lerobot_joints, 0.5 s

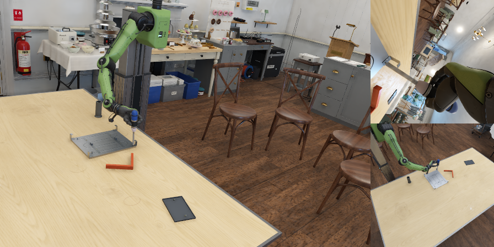R joints -9 40 58 41 -46, 481 -511 907, 85 -52 -7, 53 85 4, 25, tips 16 28 123, 23 69 125, 6 69 125, -10 43 56. Torso joints 821. Base. Camera 1656 -1620 1657, -55 73 -40, 75 65 15
{"j1.pos": -8.6, "j2.pos": 39.6, "j3.pos": 57.6, "j4.pos": 40.7, "j5.pos": -46.5, "grip.pos": 26, "thumb_x.pos": 15.7, "thumb_y.pos": 28.5, "thumb_z.pos": 123.4, "index_x.pos": 23.2, "index_y.pos": 68.8, "index_z.pos": 125.2, "middle_x.pos": 6.4, "middle_y.pos": 68.6, "middle_z.pos": 124.6, "ring_x.pos": -9.8, "ring_y.pos": 42.8, "ring_z.pos": 56.1, "t1.pos": 820.6, "forward.pos": 0.0, "left.pos": 0.0, "turn_left.pos": 0.0}

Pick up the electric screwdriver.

{"j1.pos": -9.1, "j2.pos": 39.7, "j3.pos": 58.7, "j4.pos": 39.8, "j5.pos": -47.4, "grip.pos": 11, "thumb_x.pos": 17.7, "thumb_y.pos": 53.3, "thumb_z.pos": 114.5, "index_x.pos": 21.4, "index_y.pos": 56.0, "index_z.pos": 121.4, "middle_x.pos": 5.8, "middle_y.pos": 56.1, "middle_z.pos": 120.1, "ring_x.pos": -9.8, "ring_y.pos": 42.4, "ring_z.pos": 55.7, "t1.pos": 820.5, "forward.pos": 0.1, "left.pos": 0.0, "turn_left.pos": 0.0}
